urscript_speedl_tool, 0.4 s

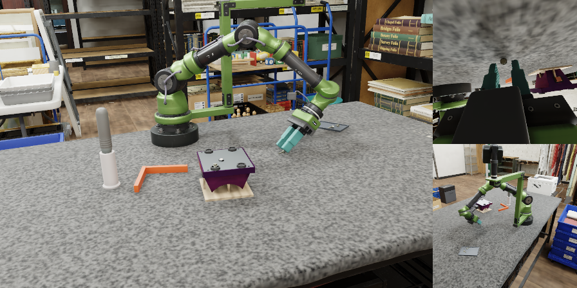R 195 442 1190, -66 70 -25, 35 0 -94, 24. Camera 467, -1 34 94, 100 4 0

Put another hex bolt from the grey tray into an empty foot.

speedl(in_tool([0.010, 0.001, -0.008, 0.00, -0.63, 0.00]), a=5)
rq_move(190)
